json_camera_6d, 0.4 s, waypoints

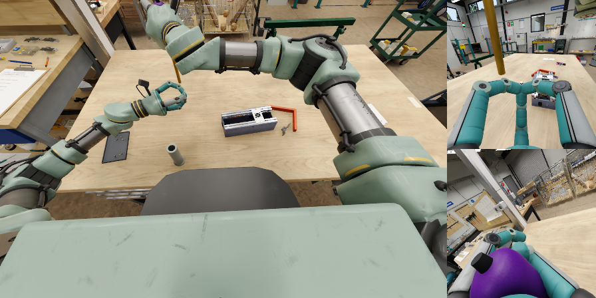R -198 -375 418, -54 -72 44, 38 25 89, 10, tips 0 0 137, -14 -8 56, 18 -12 84. L -139 -205 551, 89 -40 21, 40 48 -78, 0, tips 0 8 132, 7 -4 132, -6 -4 132. Base. Camera 575, 0 -49 -87
{"right": {"position": [-0.198, -0.375, 0.418], "rotation": [0.752, -0.645, -0.140, 0.382, 0.252, 0.889], "gripper": 0.010, "thumb": [0.000, 0.000, 0.137], "index": [-0.014, -0.008, 0.056], "middle": [0.018, -0.012, 0.084]}, "left": {"position": [-0.139, -0.205, 0.551], "rotation": [-0.212, -0.781, -0.588, 0.398, 0.481, -0.781], "gripper": 0.000, "thumb": [0.000, 0.008, 0.132], "index": [0.007, -0.004, 0.132], "middle": [-0.006, -0.004, 0.132]}, "base": [0.000, 0.000, 0.000]}

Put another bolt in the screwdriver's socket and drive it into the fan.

{"right": {"position": [-0.185, -0.348, 0.413], "rotation": [0.747, -0.651, -0.137, 0.383, 0.252, 0.889], "gripper": 0.000, "thumb": [0.000, 0.002, 0.135], "index": [0.013, 0.012, 0.019], "middle": [-0.021, 0.000, 0.022]}, "left": {"position": [-0.139, -0.204, 0.550], "rotation": [-0.211, -0.781, -0.588, 0.399, 0.481, -0.781], "gripper": 0.000, "thumb": [0.000, 0.005, 0.131], "index": [0.003, -0.001, 0.129], "middle": [-0.002, -0.002, 0.129]}, "base": [0.000, 0.000, 0.000]}
